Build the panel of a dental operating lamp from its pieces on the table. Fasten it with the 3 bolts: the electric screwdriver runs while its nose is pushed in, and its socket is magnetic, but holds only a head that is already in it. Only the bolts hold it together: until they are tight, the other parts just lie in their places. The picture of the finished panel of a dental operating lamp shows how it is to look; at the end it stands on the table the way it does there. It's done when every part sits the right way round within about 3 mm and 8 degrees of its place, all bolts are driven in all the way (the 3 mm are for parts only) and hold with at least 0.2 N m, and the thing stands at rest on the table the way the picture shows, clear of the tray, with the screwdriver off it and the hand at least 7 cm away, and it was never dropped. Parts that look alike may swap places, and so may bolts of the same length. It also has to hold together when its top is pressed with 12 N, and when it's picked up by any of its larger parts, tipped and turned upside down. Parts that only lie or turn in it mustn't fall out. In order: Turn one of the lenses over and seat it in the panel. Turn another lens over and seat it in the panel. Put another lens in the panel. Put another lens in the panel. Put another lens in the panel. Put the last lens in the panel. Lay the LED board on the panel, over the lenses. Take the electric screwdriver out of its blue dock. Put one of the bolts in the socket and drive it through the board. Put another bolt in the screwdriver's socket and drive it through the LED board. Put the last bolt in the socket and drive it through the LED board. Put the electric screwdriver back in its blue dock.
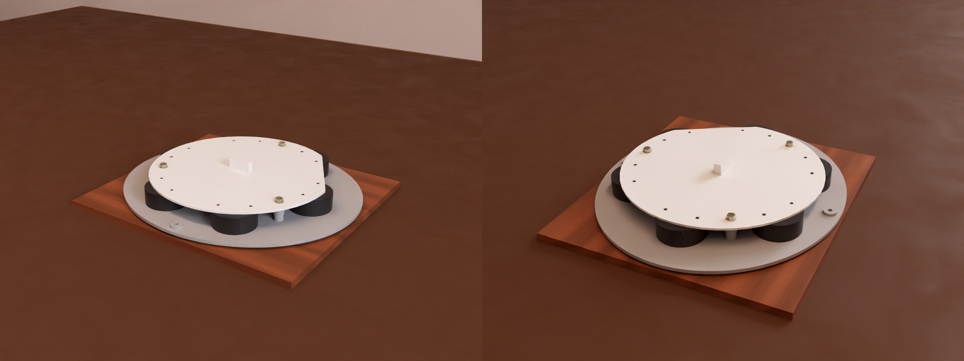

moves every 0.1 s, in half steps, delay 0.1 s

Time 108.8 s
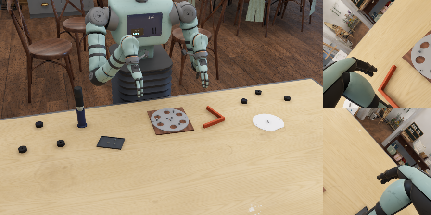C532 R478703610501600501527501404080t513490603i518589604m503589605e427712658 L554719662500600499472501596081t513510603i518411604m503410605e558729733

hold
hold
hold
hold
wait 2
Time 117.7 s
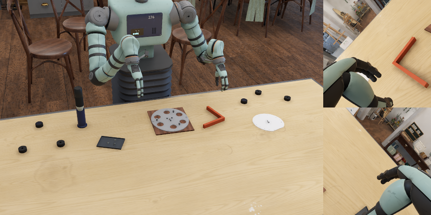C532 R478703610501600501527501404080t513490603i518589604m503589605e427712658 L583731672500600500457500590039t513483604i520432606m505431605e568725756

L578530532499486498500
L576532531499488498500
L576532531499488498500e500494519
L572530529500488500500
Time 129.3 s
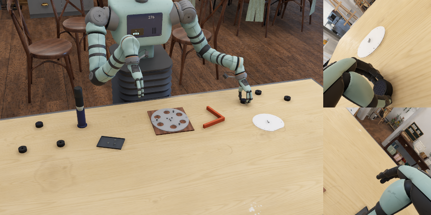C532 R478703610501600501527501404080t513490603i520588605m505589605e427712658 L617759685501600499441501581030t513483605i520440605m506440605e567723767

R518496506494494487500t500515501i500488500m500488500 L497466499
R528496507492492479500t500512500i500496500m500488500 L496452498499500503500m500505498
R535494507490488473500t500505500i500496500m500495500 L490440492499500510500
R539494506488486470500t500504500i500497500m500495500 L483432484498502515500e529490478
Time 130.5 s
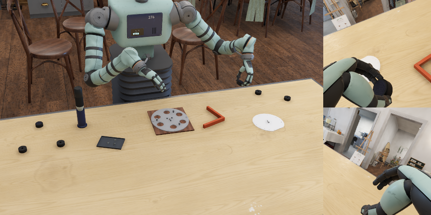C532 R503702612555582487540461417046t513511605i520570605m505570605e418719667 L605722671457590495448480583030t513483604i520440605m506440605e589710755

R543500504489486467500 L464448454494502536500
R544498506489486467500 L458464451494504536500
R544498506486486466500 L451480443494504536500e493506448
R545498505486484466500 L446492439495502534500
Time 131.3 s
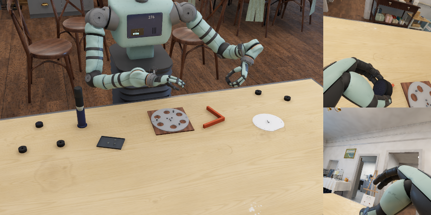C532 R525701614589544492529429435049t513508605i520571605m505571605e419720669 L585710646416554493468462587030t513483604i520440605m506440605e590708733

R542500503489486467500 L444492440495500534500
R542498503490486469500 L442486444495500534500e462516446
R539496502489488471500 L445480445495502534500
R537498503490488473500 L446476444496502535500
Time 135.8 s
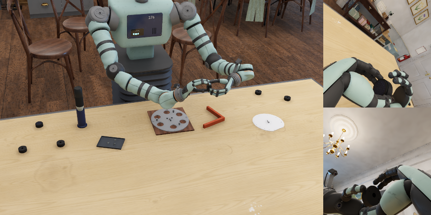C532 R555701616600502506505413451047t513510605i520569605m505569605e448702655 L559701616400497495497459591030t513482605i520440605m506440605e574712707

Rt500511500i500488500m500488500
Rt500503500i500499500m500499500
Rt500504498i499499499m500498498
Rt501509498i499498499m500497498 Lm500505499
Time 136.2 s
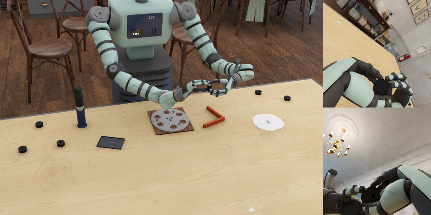C532 R555701616600502506505413451031t513517605i521560606m505561606e448702655 L559701616400497495497459591030t512482604i520440605m506440605e574712707

Rt501508498
Rt501508498i499495499m500494498
hold
Lt501492499
Rt500508499
Rm500495499 Lt502491499
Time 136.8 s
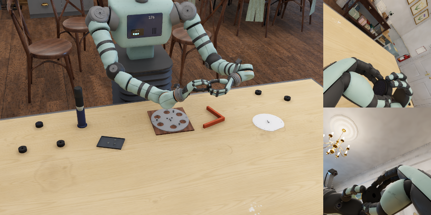C532 R555701616600502506505413451030t513518604i520560605m505561605e448702655 L559701616400497495497459591030t513482604i520440605m506440605e574712707

hold
hold
Lt501491498
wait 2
Lt500495499i499502499m500503499
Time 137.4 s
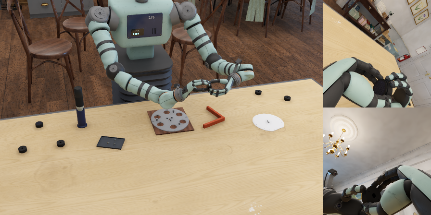C532 R555701616600502506505413451030t513518604i520560605m505561605e448702655 L559701616400497495497459591030t513482604i520440605m506440605e574712707

Lt500499500i500501500m500501500
Lt500501500i500499500m500499500
Rt501508499 Lt500502500i500498500m500498500
Lt500502500i500497500m500498500
Lt500503500i500497500m500497500
Lt500507500i500492500m500493500
Lt500507500i500492500m500492500
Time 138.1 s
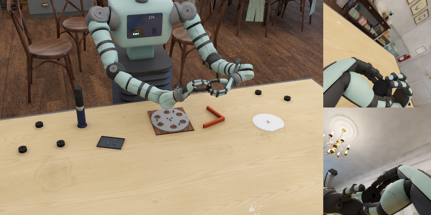C532 R555701616600502506505413451030t513517605i520560605m505560605e448702655 L559701616400497495497459591036t513485605i520437605m506437605e574712707

hold
hold
hold
hold
hold
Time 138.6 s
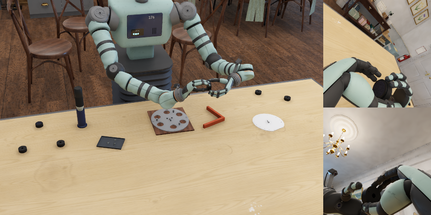C532 R555701616600502506505413451030t513517605i520560605m505560605e448702655 L559701616400497495497459591050t513492605i520430605m506429605e574712707

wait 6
Rt500509498i500496499
hold
hold
L499496503
L508498502
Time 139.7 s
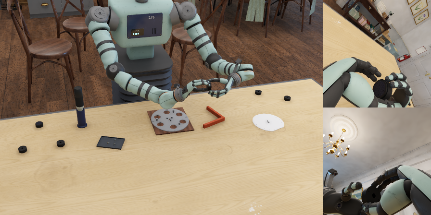C532 R555701616600502506505413451030t513517604i520560605m505560605e448702655 L559701616400497495497459591050t513492605i520430605m506429605e574712707

L521498504e502492492
L535498504
L543498501
L536498501
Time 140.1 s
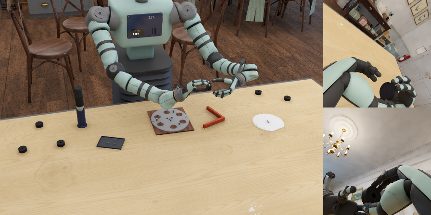C532 R555701616600502506505413451030t513517604i520560605m505560605e448702655 L565702617400497495497459591050t513492605i520430605m506429605e575710706

L524496501
L511496503
hold
hold
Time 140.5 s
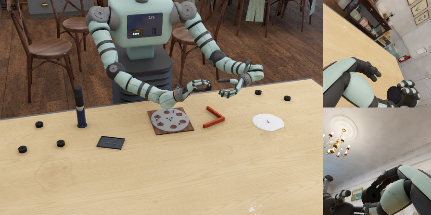C532 R555701616600502506505413451030t513517604i520560605m505560605e448702655 L570702617400497495497459591050t513492605i520430605m506429605e578707704

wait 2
L498496501498500501500
hold
L497496502
hold
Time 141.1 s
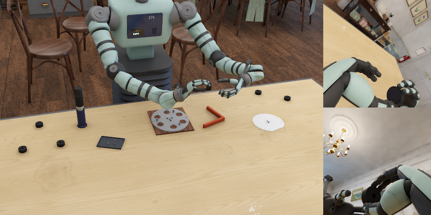C532 R555701616600502506505413451030t513517604i520560605m505560605e448702655 L570702617400496495497459591050t513492605i520430605m506429605e578707704

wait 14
Rt501508499
hold
hold
R492496503499500503500 L498494504500500496500
R489498505500500504500 L499492506500500493500
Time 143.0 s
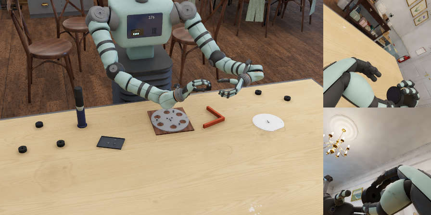C532 R555701616600503506505413451030t513517605i520560605m505560605e448702655 L570702617400496495497459591050t513492605i520430605m506429605e578707704

R483504506499500510500 L501486509499500487500
R476512508497500518500 L501478513498502478500
R475520513497498525500 L503472517499504472500
R479526515498498532500 L503470520499504468500
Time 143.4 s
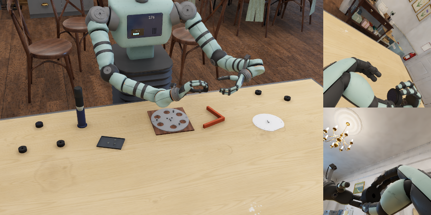C532 R551704617599514506515413452030t513517605i520560605m505560605e441704654 L571699619401510496492460592050t513492605i520430605m506429605e580706706

R483528515498498534500 L505476523498502466500
R483528515496496535500 L507482526498502466500
R482528516496496535500 L507486526498504466500
R482528513496498535500 L505492527498504466500e515492512
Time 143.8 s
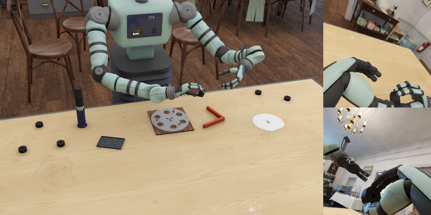C532 R548712620592539507538419455030t513517605i520560605m505560605e431704652 L573696624406535497484465592050t513492605i520430605m506429605e586703710

R483530515499498536500 L501502525498504466500
R484530517499498536500 L501508521498504466500
R483530515496498535500 L500514514498504466500
R483528515496498535500 L499520510500504465500
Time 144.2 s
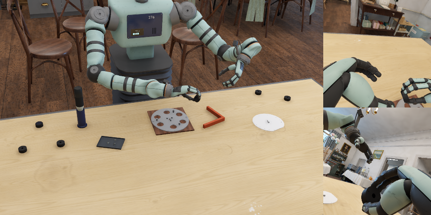C532 R544720623578563506559432457030t513517605i520560605m505560605e426703650 L574698628419558499478471593050t513492605i520430605m506429605e589702713

R483528515497498537500 L498524508500504465500
R484530517497496537500 L497526507498504466500e491510501
R484530517496496535500 L496526505498504466500
R483530515498498534500t500509498 L496524505498502466500
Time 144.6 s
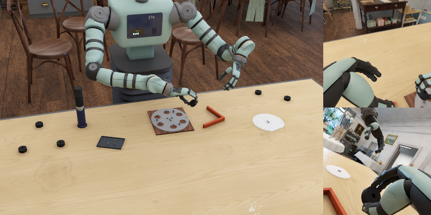C532 R540729626557582505576449460030t513517605i520560605m505560605e425698646 L575705630437578500474479594050t513492605i520430605m506429605e589703715

R486530516499498536500 L497524507498502466500
R486530516497498537500 L495524508498504466500
R486530516497498537500 L495524508498504466500
R487530517497498537500 L495524508500504465500e488514503
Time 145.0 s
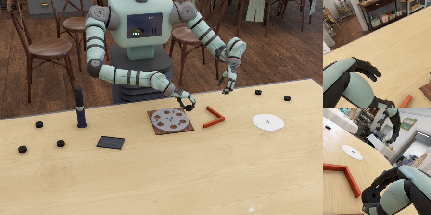C532 R536737629533594504588471462030t513518604i520560605m505560605e427693643 L575711631459591500471487595050t513492605i520430605m506429605e588705717

R486530516498498534500 L493524507500502465500
R487530513497498533500 L493524507498502466500
R488532512497498530500 L493522507499504468500
R490534511499500522500 L495522508498504471500
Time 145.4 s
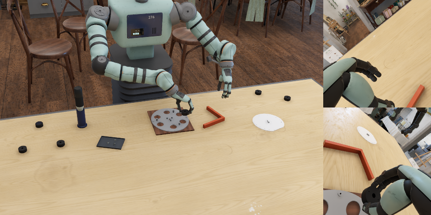C532 R533745632507600502593494464029t513518604i520560605m505560605e434688642 L575718632485599500471496596050t513492605i520430605m506429605e586708718

R494534506498500513500 L497516507498502478500
R498534504 L495510503499500484500
R497526502 L497504502
R497516502500500500500
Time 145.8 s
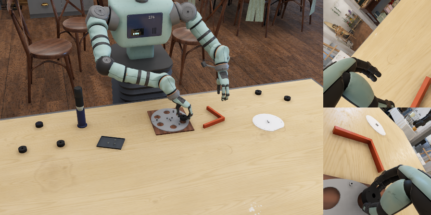C532 R532753633499600501593501464029t513518604i520560605m505560605e439689643 L576722633500600499472501596050t513492605i520430605m506429605e585710720

R497506502
hold
R498498501
hold
hold
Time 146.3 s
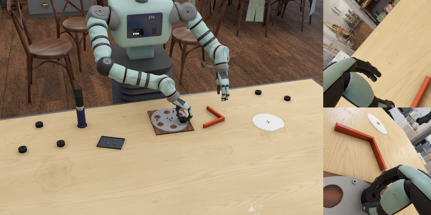C532 R532755633499600501593502464029t513518604i520560605m505560605e439691644 L576722633500600499472501596050t513492605i520430605m506429605e585710720

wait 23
R497500499497500499500
R497502499
R497502499498498501500
R498502501
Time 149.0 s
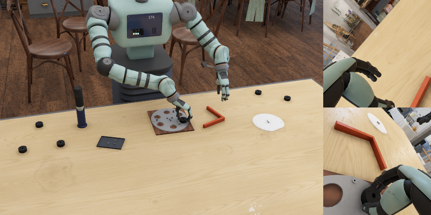C532 R532756632499600500593501464029t513518604i520560605m505560605e439691644 L576722633500600499472501596050t513492605i520430605m506429605e585710720

R497502502
Ri500497500
hold
hold
hold
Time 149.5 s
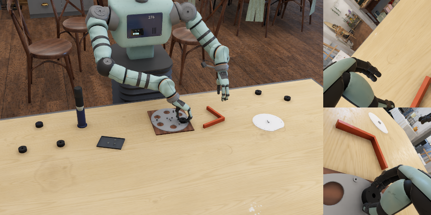C532 R532757632498600500594501465030t513517604i521560605m505560605e439691644 L576722633500600499472501596050t513492605i520430605m506429605e585710720

R498498501
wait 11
Rt501508499
hold
hold
Rt501509499
hold
hold
hold
Ri499496499
hold
hold
Rt500506499i499497500m500497499
Rt500502500i500499500m500499500
Rt500499500i500501500m500501500
Rt500499500i500501500m500501500
Rt500498500i500502500m500502500
Rt500498500i500503500m500503500
Rt500494500i500506500m500506500
Ri500506500m500506500
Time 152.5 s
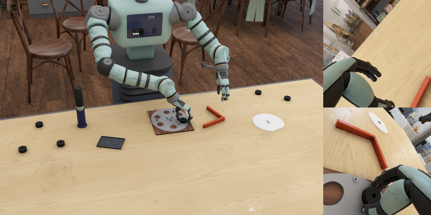C532 R532757632498600500594501465036t513515605i521563605m505563605e439691644 L576722633500600499472501596050t513492605i520430605m506429605e585710720

hold
hold
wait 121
R498494501
R498486501
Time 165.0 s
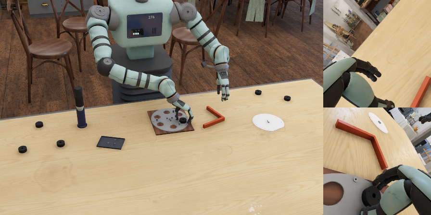C532 R532757632498600500594501465045t513510605i521568605m506568605e439691644 L576722633500600499472501596050t513492605i520430605m506429605e585710720

R496476500
R493462497499502498500
R489448493499504498500i499501500m500501500
R477440479500508500500
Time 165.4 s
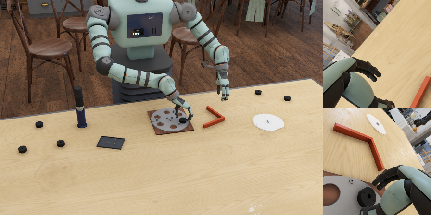C532 R531752632499600499593501464046t513510605i521568605m506568605e438689643 L576722633500600499472501596050t513492605i520430605m506429605e585710720

R466436464500512500500
R455434450500516500500i500501500
R447436441502518499500t500499500i500501500m500501500e458452477
R444438440502518499500
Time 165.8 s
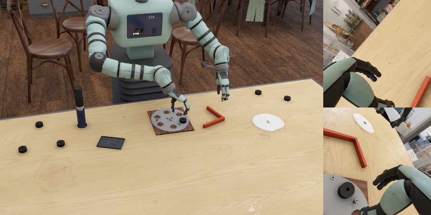C532 R524739624499600499590500456047t513509605i520569605m506569605e430682638 L576722633500600499472501596050t513492605i520430605m506429605e585710720

R445440445501520502500i500501500m500501500
R443442446501520502500
R438448449500520500500
R427458458500520500500
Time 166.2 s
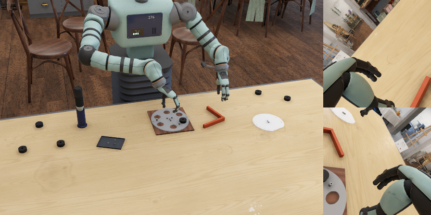C532 R512726610499600500582501443048t513509605i520570605m506570605e420672635 L576722633500600499472501596050t513492605i520430605m506429605e585710720

R416472470500520500500
R404484482500520500500
R398490490500520500500
R397494493501520502500
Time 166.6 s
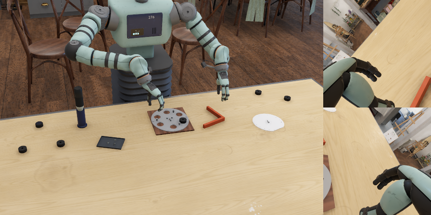C532 R494720603500600500572500431048t513509605i520570605m506570605e405667636 L576722633500600499472501596050t513492605i520430605m506429605e585710720

R398496495501520502500
R399498497500520500500
R397500498500520500500
R396498499501518502500
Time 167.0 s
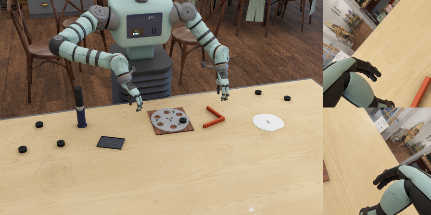C532 R471719601500600500561500420048t513509605i520570605m506570605e386664642 L575722633500600499472501596050t513492605i520430605m506429605e585710720

R394496500501518502500
R395496497501520502500
R396496496500520500500
R400498498500520500500
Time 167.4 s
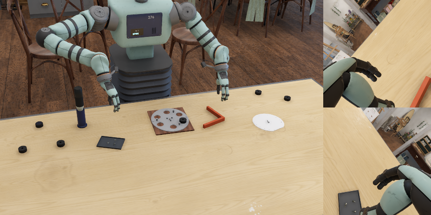C532 R448719600500600500548500412048t513509605i520570605m506570605e371658653 L575722633500600499472501596050t513492605i520430605m506429605e585710720

R402498497501520502500
R400496498501520502500
R398496499500520500500
R398498499500520500500
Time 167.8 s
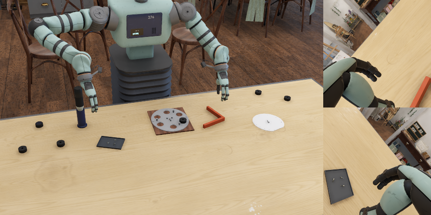C532 R425719599500600500534500406048t513509605i520570605m506570605e361651664 L575722633500600499472501596050t513492605i520430605m506429605e585710720

R399498497500520500500
R396496496498520501500
R397498498498520501500
R404506505501520502500
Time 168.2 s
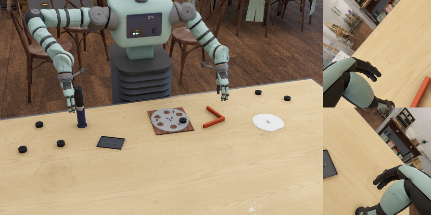C532 R399719598501600500517500402048t513509605i520570605m506570605e355642676 L575722633500600499472501596050t513492605i520430605m506429605e585710720

R410514514501520502500
R418526527500520500500
R429540541500520500500
R435550552500520500500
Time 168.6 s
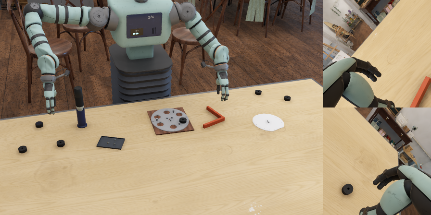C532 R381723600501600500504500400048t513509605i520570605m506570605e354639681 L575722633500600499472501596050t513492605i520430605m506429605e585710720

R439554557498520501500
R440556558498520501500
R441556557500520500500
R447550554500518500500
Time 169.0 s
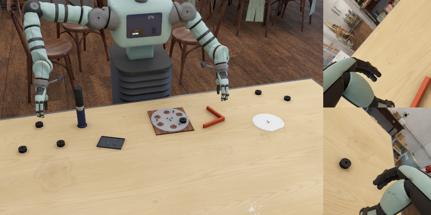C532 R367735612501600500489500401048t513509605i520570605m506570605e353638684 L575722633500600499472501596050t513492605i520430605m506429605e585710720

R456542546500516500500
R469530533501512502500
R481518523499508503500
R491508512
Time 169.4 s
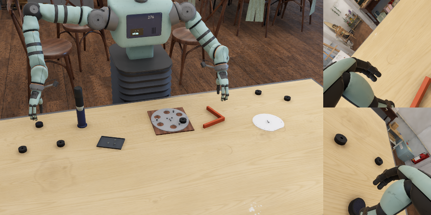C532 R357746622501600500477500403048t513509605i520570605m506570605e352640685 L575722633500600499472501596050t513492605i520430605m506429605e585710720

R499500506500500500500
hold
hold
hold
hold
